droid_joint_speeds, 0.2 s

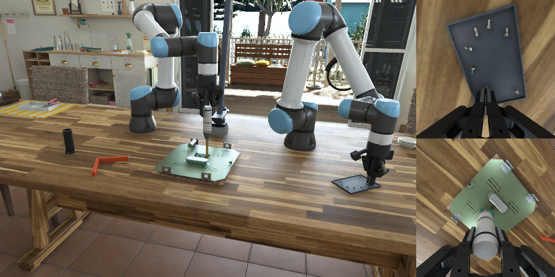R joints 41 8 99 107 90 -2, 371 34 992, 0 0 -100, 68 -73 0, 35. L joints -56 8 136 144 90 56, 388 672 788, 0 0 -100, -92 -38 0, 2. Camera 1522 347 1338, -90 -24 -37, -26 96 1

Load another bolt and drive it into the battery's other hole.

[0.00, 0.00, -0.02, -0.03, 0.00, 0.00, 0.73, 0.00, -0.02, -0.02, -0.04, 0.00, 0.00, 1.00]
